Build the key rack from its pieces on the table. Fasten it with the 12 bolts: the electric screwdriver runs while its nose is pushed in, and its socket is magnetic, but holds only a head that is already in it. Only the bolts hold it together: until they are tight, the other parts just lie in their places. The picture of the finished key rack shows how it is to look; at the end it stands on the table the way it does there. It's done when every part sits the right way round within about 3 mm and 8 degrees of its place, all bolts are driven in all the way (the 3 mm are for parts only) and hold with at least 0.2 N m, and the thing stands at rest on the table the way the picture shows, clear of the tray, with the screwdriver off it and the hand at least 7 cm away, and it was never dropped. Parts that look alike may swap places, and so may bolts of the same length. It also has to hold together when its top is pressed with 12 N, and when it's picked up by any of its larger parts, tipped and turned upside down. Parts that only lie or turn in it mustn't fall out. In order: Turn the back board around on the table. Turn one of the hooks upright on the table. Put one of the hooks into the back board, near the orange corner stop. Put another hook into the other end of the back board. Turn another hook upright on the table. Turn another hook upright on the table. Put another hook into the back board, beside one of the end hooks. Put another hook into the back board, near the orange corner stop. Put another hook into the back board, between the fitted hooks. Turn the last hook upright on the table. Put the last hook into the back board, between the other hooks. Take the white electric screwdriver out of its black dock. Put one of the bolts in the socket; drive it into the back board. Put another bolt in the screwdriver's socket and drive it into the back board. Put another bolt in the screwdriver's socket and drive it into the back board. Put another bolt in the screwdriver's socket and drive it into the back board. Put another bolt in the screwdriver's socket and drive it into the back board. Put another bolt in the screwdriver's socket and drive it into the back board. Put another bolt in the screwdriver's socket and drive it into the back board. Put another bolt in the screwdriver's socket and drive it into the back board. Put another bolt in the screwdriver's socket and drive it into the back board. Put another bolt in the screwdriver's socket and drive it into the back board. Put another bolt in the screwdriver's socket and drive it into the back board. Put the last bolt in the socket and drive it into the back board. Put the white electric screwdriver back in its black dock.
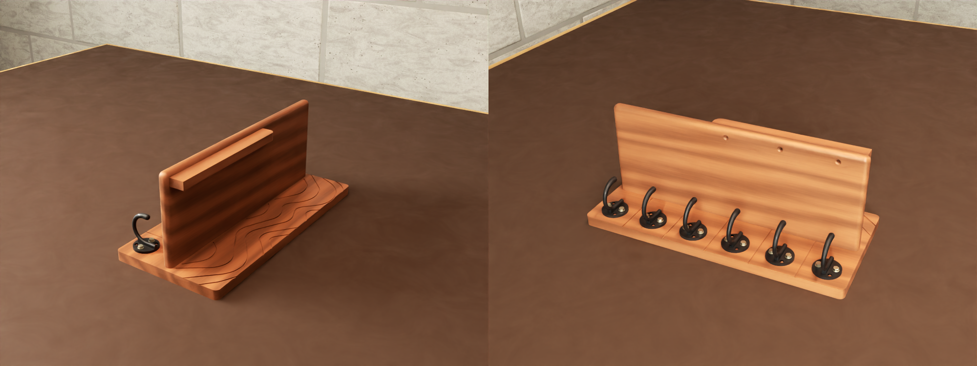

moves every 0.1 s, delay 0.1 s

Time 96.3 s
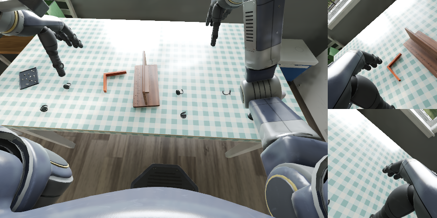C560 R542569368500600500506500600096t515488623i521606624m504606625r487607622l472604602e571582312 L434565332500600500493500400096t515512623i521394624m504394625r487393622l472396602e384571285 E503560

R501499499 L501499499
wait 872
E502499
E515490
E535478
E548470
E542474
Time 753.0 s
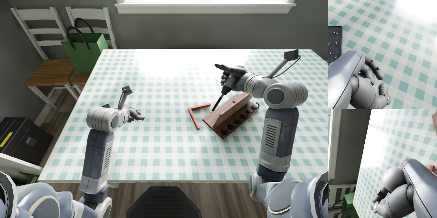C553 R556581362422502563550563560000t516522624i521527614m506542576r490538575l478536573e582624264 L473627338562576521562469428001t518465605i518441607m507456569r490460561l479460555e444633251 E500553

R530499497510488492500 L454510511496484515500m500499503
R530500497510488492500 L456509510495485515500m500500502l500500502
R531501495511487493500 L457511511494485515500
R532502494511487493500 L458513513493484514500m500500501
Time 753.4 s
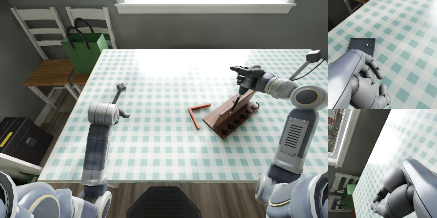C553 R570581361413503549544547577000t516522624i521527614m506542576r490538575l478536573e586623261 L452632343537589528583482447003t518466606i518440608m507456572r490460566l479461558e443632255 E500553

R534504493512487494500 L457516514492484513500m500500501l500500501
R535506493512487494500 L457518515492485513500
R535509495513487495500e517488506 L462519513493487511500
R533510498513486496500 L470519509494490508500
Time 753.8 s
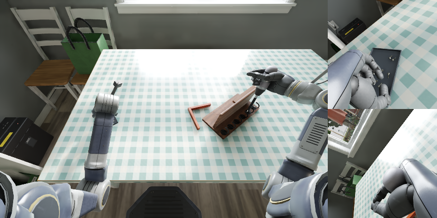C553 R583582358406503533532531590000t516522624i521527614m506542576r490538575l478536573e592620262 L435638349515596524594494466003t518466606i518440608m507456573r490460566l479461559e441631264 E500553

R533511499513486496500 L482517504497494505500
R531513501513487496500 L493515501
R523514507512489497500 L499510499500499501500
R513515514510491498500
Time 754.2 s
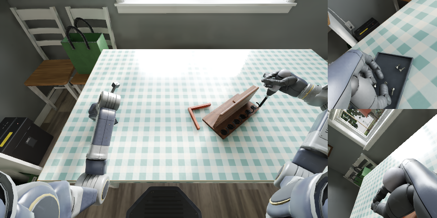C553 R600588357401503512512508599000t516522624i521527614m506542576r490538575l478536573e600611268 L424647352502598518598502479003t518466606i518440608m507456574r490460566l479461560e440630266 E500553

R504518514506495499500
R499522509502498499500
R498521504
R499518501i504484485
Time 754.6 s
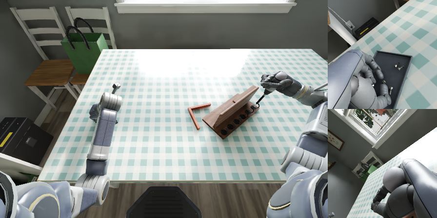C553 R603597362400503503503498600000t516522624i521527614m506542576r490538575l478536573e602604277 L424648352501598518598502479003t518466606i518440608m507456574r490460566l479461560e440630265 E500553

R500511499
hold
R499499499
hold
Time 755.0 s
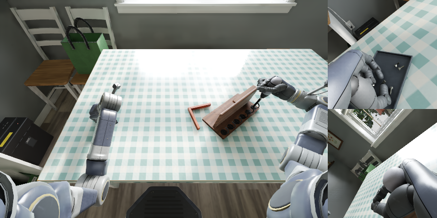C553 R604602363400503503503498600000t516522624i521527614m506542576r490538575l478536573e602604278 L424648352501598518598502479003t518466606i518440608m507456574r490460566l479461560e440630266 E500553

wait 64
Rt507525493
hold
hold
hold
hold
hold
hold
hold
R499499499 L498500498500501500500
R498500499500500498500 L498501497500502499500
R499501498 L499503497
R500501497 L499504498
